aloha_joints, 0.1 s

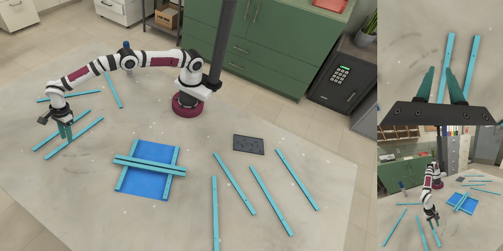R joints 30 70 40 -14 73 125, 528 -281 55, 16 2 -99, 4 -100 -1, 30. Camera 809 435 902, -59 -30 -75, -54 84 9
[0.527, 1.224, 0.701, -0.250, 1.281, 2.176, 0.37]

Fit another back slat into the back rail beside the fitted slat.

[0.544, 1.285, 0.579, -0.282, 1.327, 2.214, 0.37]
